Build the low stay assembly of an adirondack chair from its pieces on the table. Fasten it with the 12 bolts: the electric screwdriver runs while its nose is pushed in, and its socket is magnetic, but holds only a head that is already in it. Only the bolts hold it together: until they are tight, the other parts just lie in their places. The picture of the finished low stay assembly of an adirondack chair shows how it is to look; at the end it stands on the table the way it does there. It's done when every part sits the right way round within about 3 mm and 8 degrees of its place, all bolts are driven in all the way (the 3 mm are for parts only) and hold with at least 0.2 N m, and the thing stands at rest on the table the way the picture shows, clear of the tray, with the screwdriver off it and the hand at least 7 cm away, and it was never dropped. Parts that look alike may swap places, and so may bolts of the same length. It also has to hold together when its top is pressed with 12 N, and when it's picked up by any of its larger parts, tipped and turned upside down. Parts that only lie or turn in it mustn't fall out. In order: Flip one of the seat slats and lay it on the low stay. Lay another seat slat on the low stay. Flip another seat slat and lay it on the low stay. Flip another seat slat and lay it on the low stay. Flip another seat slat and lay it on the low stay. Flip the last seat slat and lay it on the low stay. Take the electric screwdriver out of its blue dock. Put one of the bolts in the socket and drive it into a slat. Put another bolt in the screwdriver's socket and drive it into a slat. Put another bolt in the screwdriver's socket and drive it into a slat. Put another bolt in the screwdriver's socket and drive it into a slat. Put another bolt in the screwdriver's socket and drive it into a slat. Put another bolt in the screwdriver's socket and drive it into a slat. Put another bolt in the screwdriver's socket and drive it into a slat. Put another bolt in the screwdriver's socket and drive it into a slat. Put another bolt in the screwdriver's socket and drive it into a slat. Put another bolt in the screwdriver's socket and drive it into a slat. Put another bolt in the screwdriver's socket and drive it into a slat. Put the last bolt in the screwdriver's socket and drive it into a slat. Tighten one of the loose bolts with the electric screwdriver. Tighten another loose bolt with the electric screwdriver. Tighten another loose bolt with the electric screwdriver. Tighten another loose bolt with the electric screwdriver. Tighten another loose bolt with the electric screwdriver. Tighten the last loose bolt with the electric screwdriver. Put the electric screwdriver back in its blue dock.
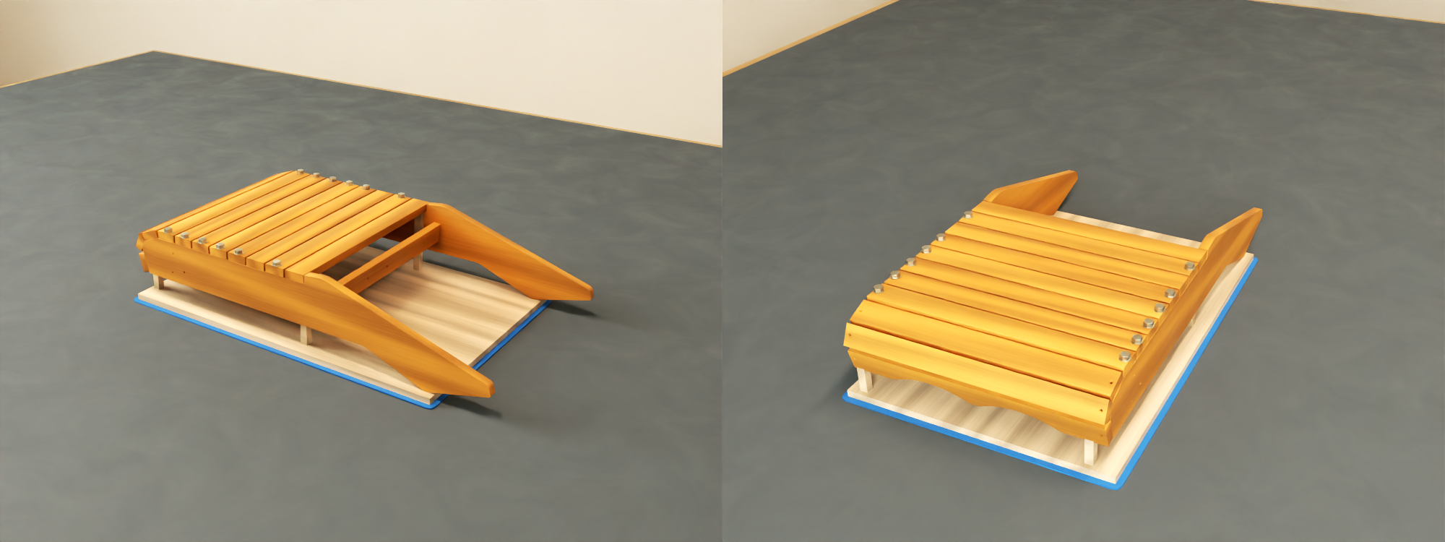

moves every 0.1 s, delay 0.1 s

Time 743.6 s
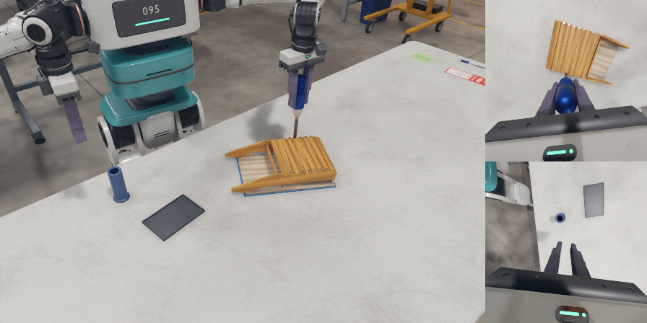C539 R401638439497600498552500414022e330594448 L541655508501600499415500447037e551593582

hold
hold
hold
hold
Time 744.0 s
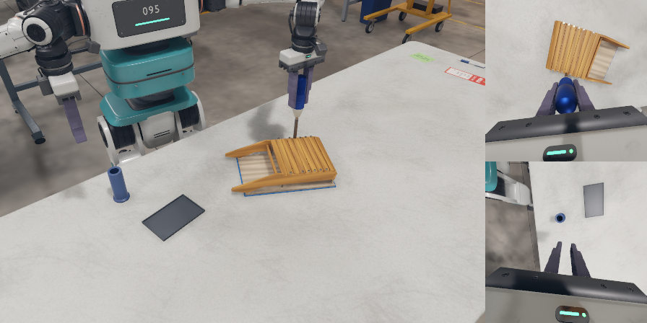C539 R401638439497600498552500414022e330594448 L541655508501600499415500447037e551593582

L500504500
hold
hold
hold
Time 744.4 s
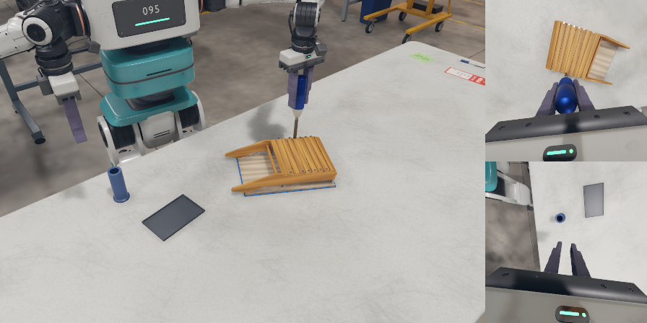C539 R401638439497600498552500414022e330594448 L541655508501600499415501447037e551593582

L501504500
hold
hold
hold
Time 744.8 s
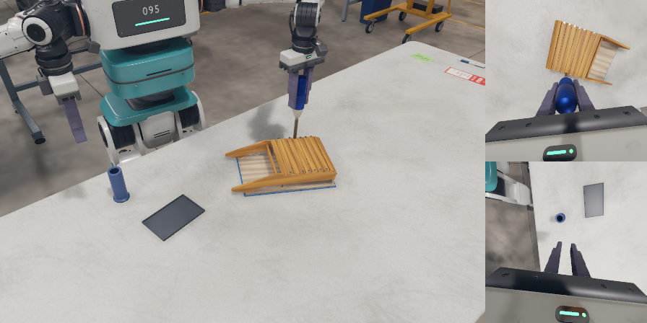C539 R401638439497600498552500414022e330594448 L541655508501600500416500446037e551593582

L500503500
hold
hold
hold
